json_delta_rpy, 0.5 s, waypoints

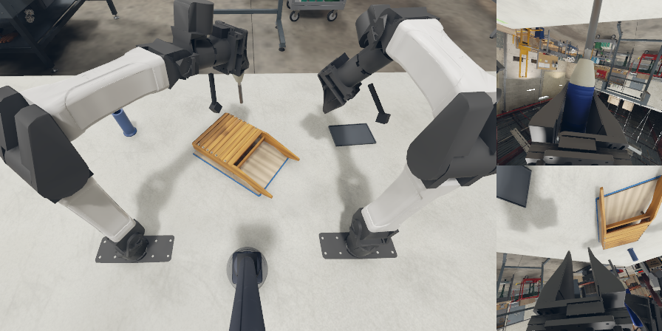R 389 -238 952, 30 43 -85, -75 65 6, 30. L 473 11 1034, 77 -56 -32, 59 81 0, 37. Camera -90 -1 1392, 55 -1 -84, -2 -100 0

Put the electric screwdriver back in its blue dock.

{"right": {"position": {"x": -72.0, "y": -48.6, "z": 5.4}, "rotation": {"roll": -6.3, "pitch": 3.3, "yaw": -35.5}}, "left": {"position": {"x": 44.2, "y": 111.1, "z": -13.0}, "rotation": {"roll": 1.8, "pitch": 2.6, "yaw": 13.8}, "grip": 0.35}}
